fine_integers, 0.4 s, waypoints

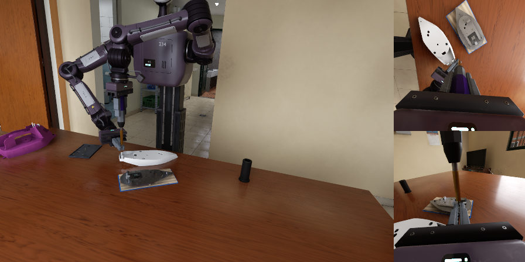R 436 -14 99, 58 79 -19, 81 -59 0, 3. L 442 -5 254, 0 0 -100, 100 -1 0, 29. Base. Camera 1191 495 493, -92 -22 -32, -26 96 8
43627,-1372,9863,-18410,-9373,-15153,251,44241,-526,25382,22371,22044,-26,2900,0,0,0

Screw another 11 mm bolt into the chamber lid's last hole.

43597,-1356,9892,-18406,-9374,-15158,528,44236,-481,24709,22365,22033,-25,15,0,-4,-1
